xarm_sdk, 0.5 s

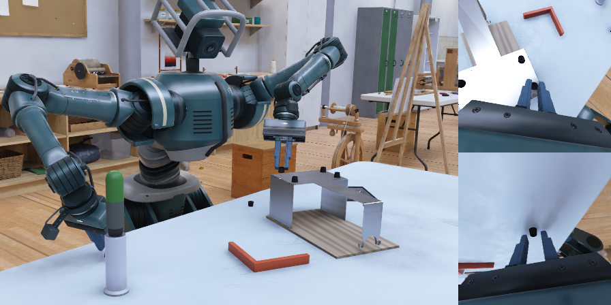R 258 -496 25, -10 52 -85, -98 -19 0, 27. L 378 -25 150, 27 -46 -85, -86 -51 0, 14. Base. Camera 1180 -1194 465, -63 75 -20, 76 65 2
right.set_servo_cartesian([258.2, -496.4, 25.1, -179.7, 32.2, -79.1])
right.set_gripper_position(205)
left.set_servo_cartesian([377.8, -24.8, 149.8, 179.9, -31.9, -59.6])
left.set_gripper_position(105)
base.move(0.0, 0.0, 0.0)

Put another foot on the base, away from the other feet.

right.set_servo_cartesian([259.0, -495.4, 18.4, -179.7, 32.2, -79.0])
left.set_servo_cartesian([378.5, -23.7, 138.5, 179.8, -31.9, -59.5])
left.set_gripper_position(74)
base.move(-0.1, 0.1, 0.0)
